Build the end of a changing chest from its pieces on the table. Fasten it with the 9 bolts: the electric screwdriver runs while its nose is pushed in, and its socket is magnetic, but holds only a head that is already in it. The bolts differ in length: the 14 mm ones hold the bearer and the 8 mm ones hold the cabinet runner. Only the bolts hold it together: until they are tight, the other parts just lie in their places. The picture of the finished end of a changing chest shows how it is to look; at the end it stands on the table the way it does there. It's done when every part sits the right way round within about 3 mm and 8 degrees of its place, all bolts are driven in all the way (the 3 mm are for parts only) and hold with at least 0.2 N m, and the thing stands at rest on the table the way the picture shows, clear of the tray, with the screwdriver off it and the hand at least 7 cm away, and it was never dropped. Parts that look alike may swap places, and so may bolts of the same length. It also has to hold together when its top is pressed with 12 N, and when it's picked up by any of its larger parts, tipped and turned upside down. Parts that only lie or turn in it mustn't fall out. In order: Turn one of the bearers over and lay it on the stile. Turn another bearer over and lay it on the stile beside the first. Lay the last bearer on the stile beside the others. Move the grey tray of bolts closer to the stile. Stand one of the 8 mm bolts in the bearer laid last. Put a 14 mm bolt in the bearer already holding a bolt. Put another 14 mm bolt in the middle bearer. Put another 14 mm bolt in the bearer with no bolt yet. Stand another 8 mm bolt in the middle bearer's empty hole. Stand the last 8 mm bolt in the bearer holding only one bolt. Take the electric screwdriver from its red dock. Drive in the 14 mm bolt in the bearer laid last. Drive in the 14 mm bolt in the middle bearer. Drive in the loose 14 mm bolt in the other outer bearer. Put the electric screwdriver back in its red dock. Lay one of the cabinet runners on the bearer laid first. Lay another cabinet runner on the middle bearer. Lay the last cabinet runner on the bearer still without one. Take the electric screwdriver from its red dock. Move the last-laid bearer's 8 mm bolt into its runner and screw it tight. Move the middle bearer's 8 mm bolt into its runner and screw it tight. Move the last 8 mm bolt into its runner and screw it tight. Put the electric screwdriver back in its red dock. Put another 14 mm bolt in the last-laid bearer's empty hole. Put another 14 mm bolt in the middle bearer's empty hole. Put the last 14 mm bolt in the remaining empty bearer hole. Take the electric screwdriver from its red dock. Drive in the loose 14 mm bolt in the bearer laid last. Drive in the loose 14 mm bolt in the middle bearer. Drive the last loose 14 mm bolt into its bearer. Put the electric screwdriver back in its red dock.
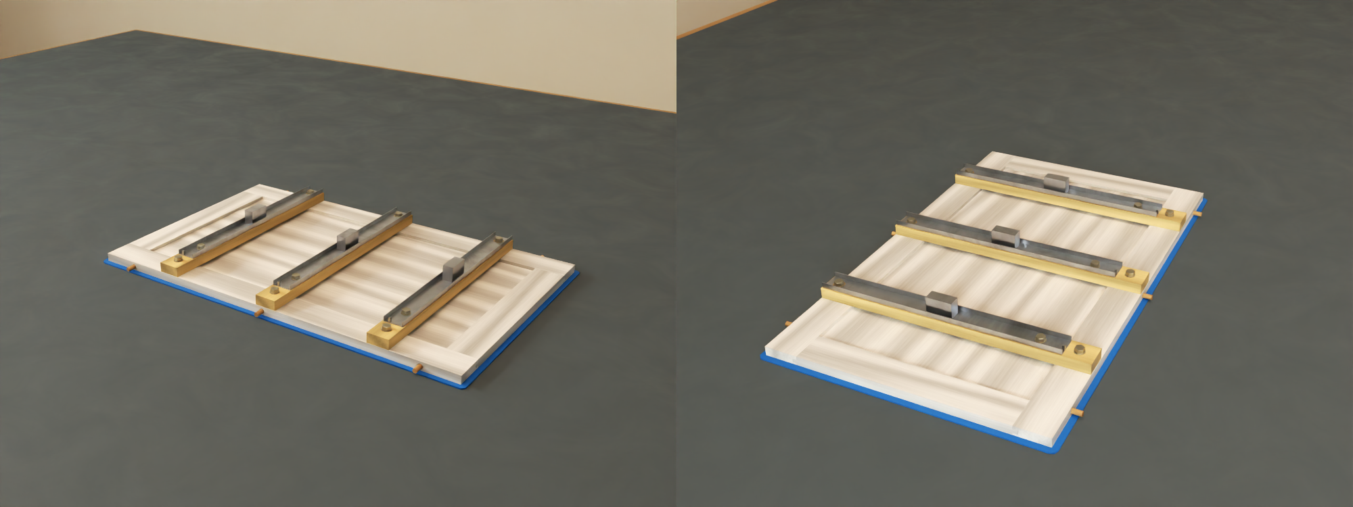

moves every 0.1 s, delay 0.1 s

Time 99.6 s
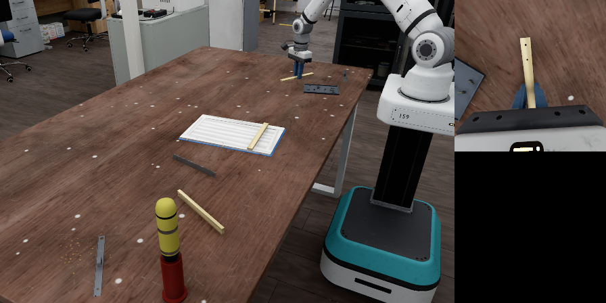C530 R582648675499600501450499587016e620522622

R485481474500513500500
R477482463500519500500
R474486455500522499500
R474489453499524499500
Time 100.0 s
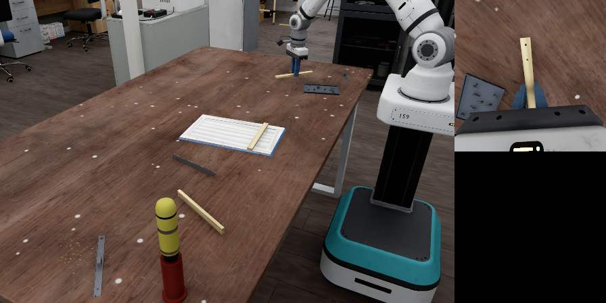C530 R576641663500600501469499595016e618516615

R474490453499524500500
R473490453500524500500
R472491452500524500500
R472493451500524500500
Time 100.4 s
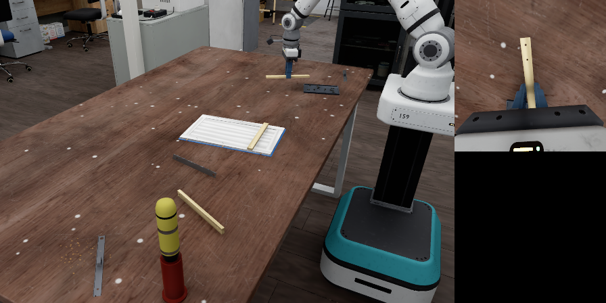C530 R565636644500600501503499600016e613511603

R472494451500524500500
R472494449500524500500
R472496448500524501500
R473499448499524501500
